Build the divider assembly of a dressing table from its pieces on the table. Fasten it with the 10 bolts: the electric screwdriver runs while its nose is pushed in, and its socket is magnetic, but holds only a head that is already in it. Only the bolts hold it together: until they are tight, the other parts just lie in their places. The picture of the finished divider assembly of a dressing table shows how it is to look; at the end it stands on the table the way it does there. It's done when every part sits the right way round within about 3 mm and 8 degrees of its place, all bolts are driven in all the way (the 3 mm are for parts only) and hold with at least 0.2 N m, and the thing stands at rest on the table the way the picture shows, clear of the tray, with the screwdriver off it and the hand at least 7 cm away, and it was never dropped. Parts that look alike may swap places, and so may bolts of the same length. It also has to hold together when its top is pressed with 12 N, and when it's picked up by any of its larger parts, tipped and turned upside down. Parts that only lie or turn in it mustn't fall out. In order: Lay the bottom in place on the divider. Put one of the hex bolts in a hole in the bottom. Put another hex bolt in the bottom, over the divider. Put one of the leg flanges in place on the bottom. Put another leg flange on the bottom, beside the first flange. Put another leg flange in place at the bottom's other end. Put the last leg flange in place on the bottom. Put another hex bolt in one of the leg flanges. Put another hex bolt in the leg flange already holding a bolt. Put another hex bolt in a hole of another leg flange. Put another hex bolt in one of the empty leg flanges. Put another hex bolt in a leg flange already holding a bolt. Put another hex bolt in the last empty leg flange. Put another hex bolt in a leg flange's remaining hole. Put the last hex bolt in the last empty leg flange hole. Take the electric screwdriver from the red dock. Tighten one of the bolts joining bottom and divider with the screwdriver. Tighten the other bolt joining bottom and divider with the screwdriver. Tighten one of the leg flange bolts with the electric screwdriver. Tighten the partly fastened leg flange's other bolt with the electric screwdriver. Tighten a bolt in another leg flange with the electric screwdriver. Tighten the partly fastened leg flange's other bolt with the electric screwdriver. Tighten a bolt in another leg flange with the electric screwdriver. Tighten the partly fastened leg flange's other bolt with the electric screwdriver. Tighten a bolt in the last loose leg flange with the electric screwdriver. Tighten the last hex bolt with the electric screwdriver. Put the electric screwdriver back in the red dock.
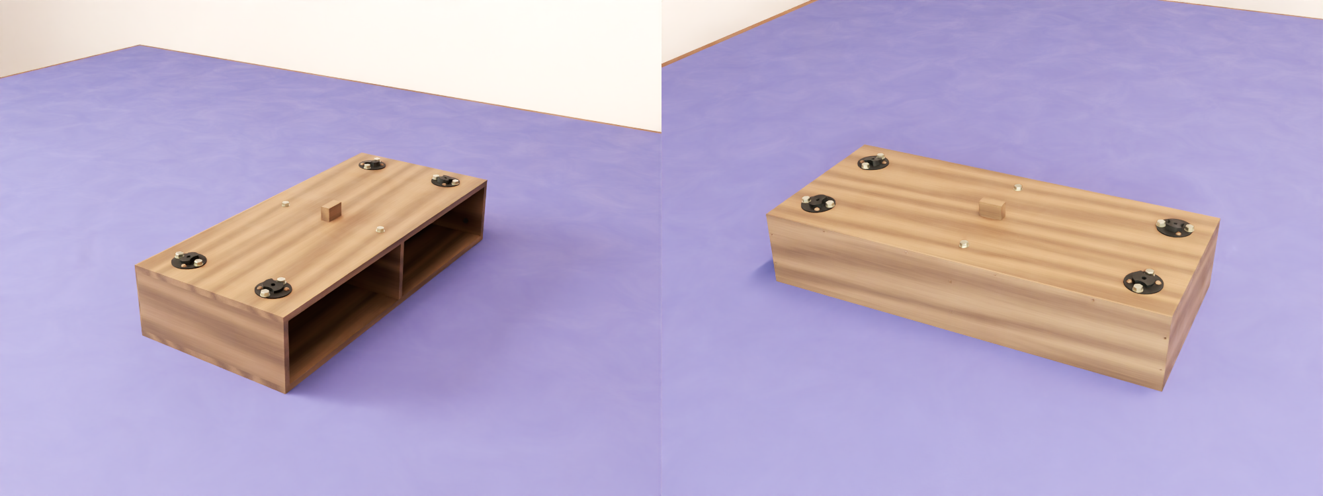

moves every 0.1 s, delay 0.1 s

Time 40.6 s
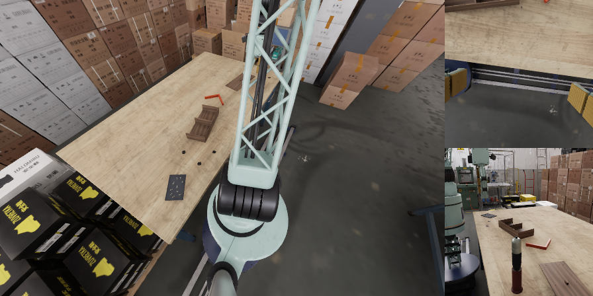C555 R542622450500600500550500586176e527458363

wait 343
B500498501
B500493504
B500487508
B500481511
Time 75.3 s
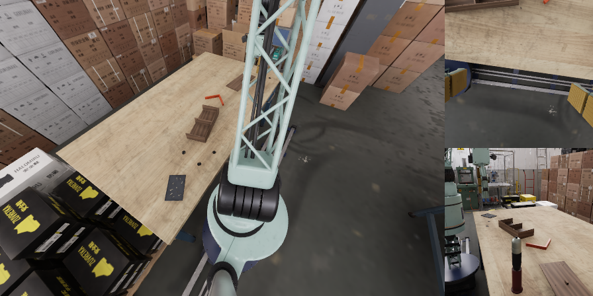C555 R542622450500600500550500586176e527458363

B500476514
B499471517
B499466520
B499460523
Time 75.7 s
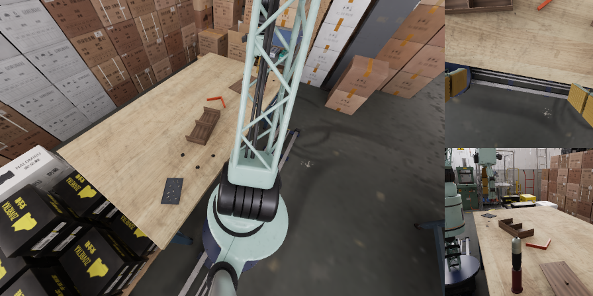C555 R542622450500600500550500586176e527458362

B497456526
B496451528
B495447530
B493442533
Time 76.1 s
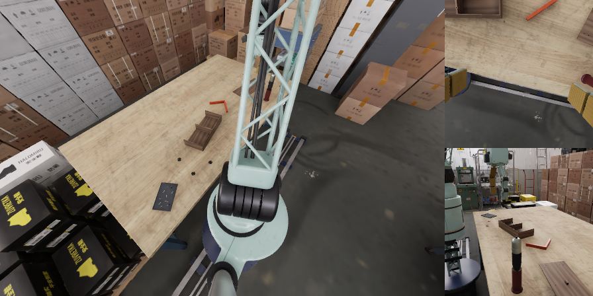C555 R542621450500600500550500586176e527458361

B491439535
B489435537
B487433538
B485431539
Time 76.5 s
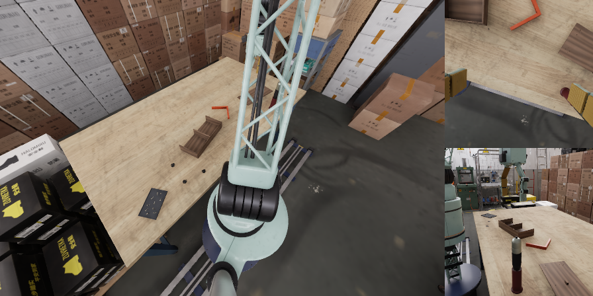C555 R542622450500600500550500586176e526458361

B482430541
B479429542
B477427542
B475428541
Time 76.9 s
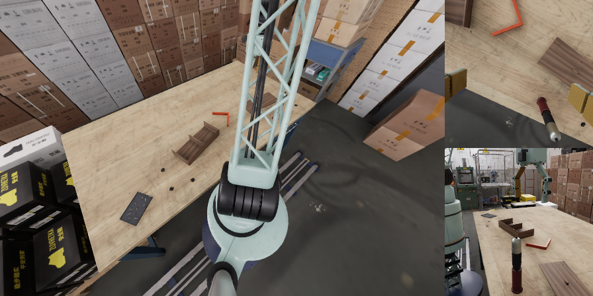C555 R542621450500600500550500586176e527458364

B473429542
B471430542
B468432541
B467435540
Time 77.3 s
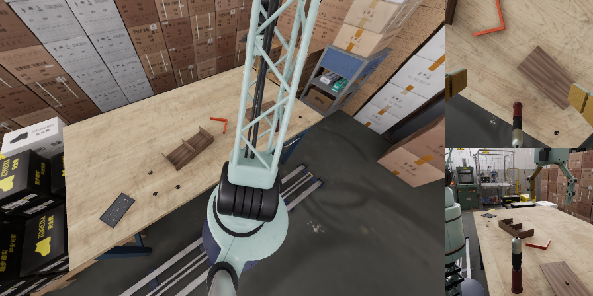C555 R542622450500600500550500586176e525458361

B467438539
B466441539
B466444537
B467448535
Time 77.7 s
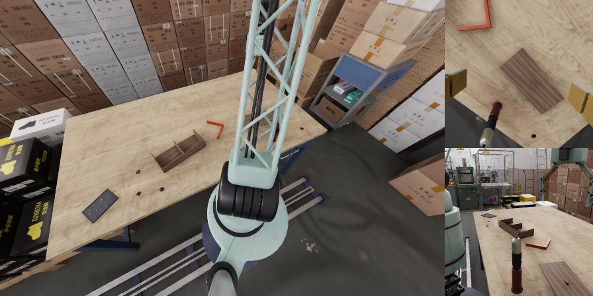C555 R542622450500600500550500586176e525458362

B467453533
B468457530
B470461528
B472465526
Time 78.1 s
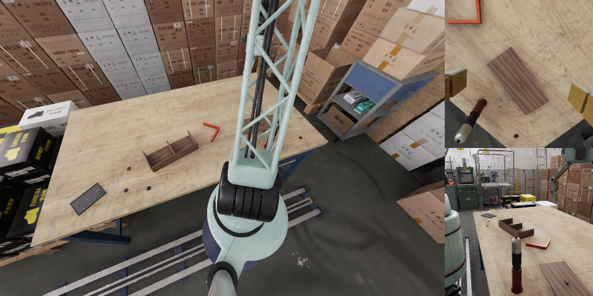C555 R542622450500600500550500586176e526458362

B475470523
B478475520
B481479517
B484482514
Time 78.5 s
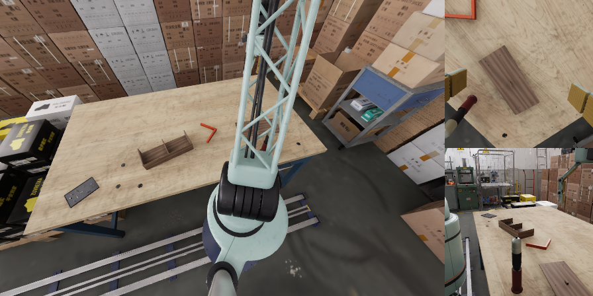C555 R542622450500600500550500586176e526458363

B487487511
B491491507
B495495504
hold
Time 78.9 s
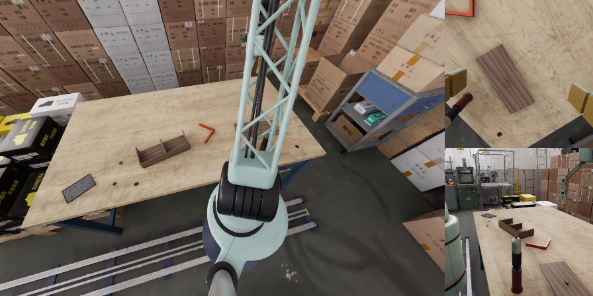C555 R542621450500600500550500586176e527458363

hold
hold
hold
hold
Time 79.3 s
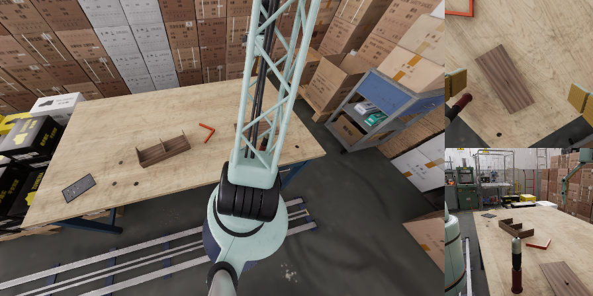C555 R542622450500600500550500586176e527458363

hold
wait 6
R500502500
R500507500e500507500
R500514500e500515499
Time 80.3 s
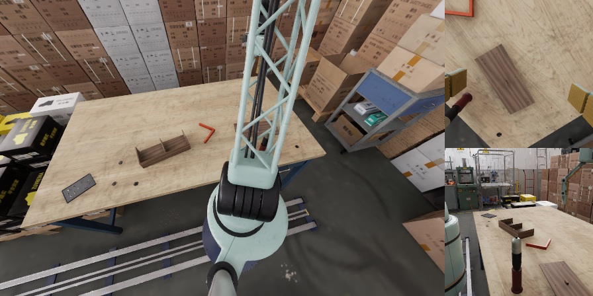C555 R542622450500600500550500586176e527458363

R500521500e500522499
R500525500e500526499
R500530500e500530499
R500533500e500534499
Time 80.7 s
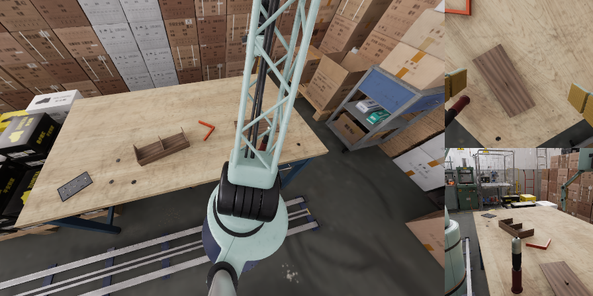C555 R542622450500600500550500586176e528459364

R500535500e499538497
R500535500e499541494
R500533500e498543491
R500531501e498544488
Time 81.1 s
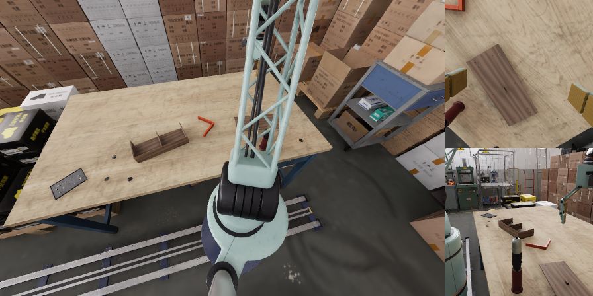C555 R542627450500600500550500586176e528460366

R500527501e498542486
R500522500e497539484
R500516500e497534483
R500509500e497527484
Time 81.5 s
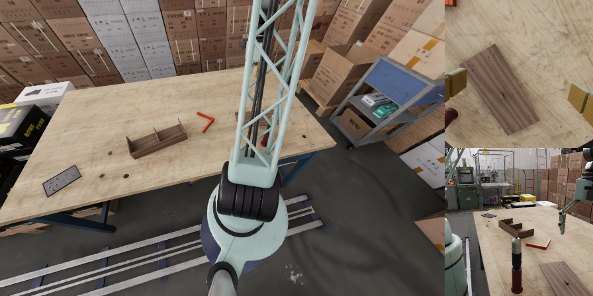C555 R542629450500600500550500586176e528461367

Re498519487
R500500500
hold
hold
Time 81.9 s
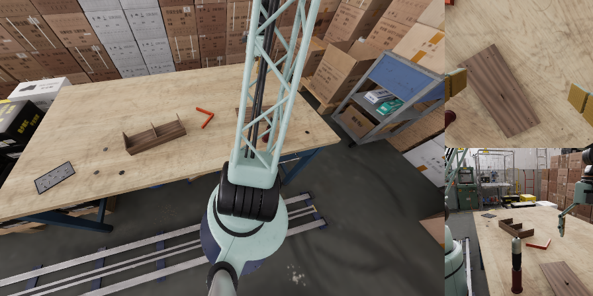C555 R542622450500600500550500586176e527458363

hold
hold
hold
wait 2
R500500500500501500460
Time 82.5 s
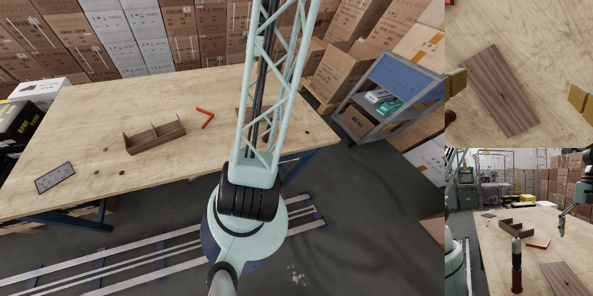C555 R542622450500600500550500586176e528459364

R502499498500505500460
R505499495500510500460
R512500486500519500460
R518502479500526500460
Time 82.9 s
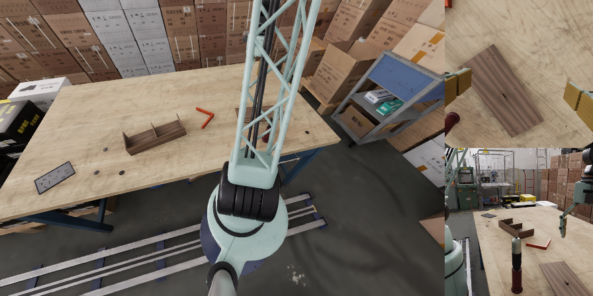C555 R543622449500600500557500582157e528458363

R524506473500531500460
R526512471500533500460
R527520472499533500460
R525525474499530500460
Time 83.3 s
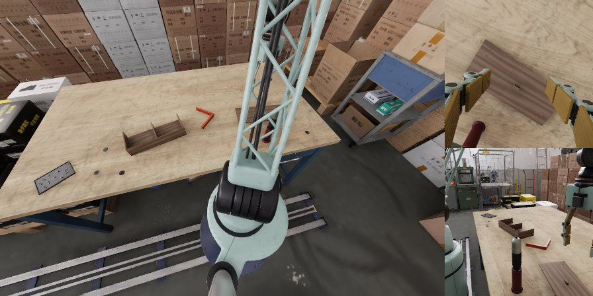C555 R552625438499600501586500551099e533456358

R519528482499523499460
R511527489499516499464
R504521496499509499500
R502514498499505499500
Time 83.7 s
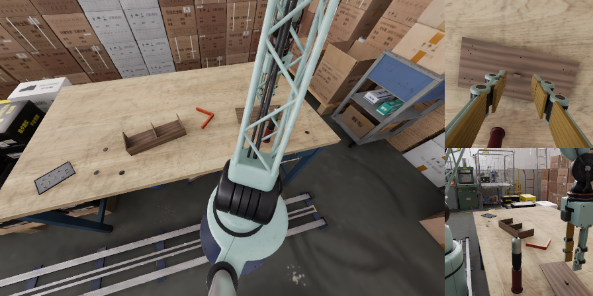C555 R560636430499600501599501517041e539459361

R500507499
hold
R500500500500500499500
hold
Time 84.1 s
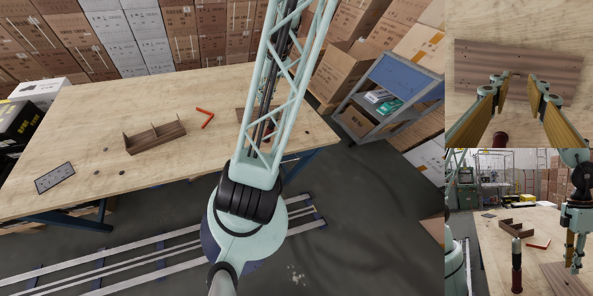C555 R561640429499600500599501512034e540461364

hold
hold
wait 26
R500503500500500500494
R499510498
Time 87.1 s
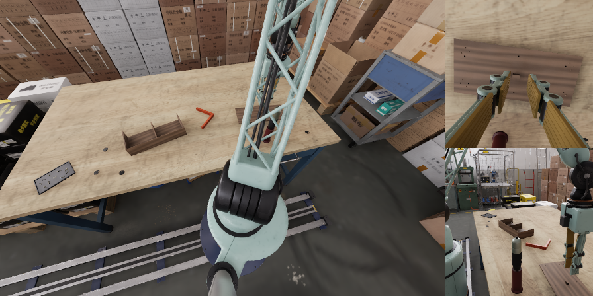C555 R561640429500600500599500512034e540460364

R498519496
R497527494
R498529494
R499524496
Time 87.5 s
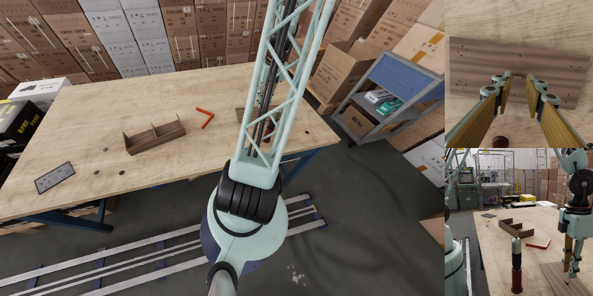C555 R560646428500600500599500512028e541464368

R499518497
R499512499
R500507500
R500503500
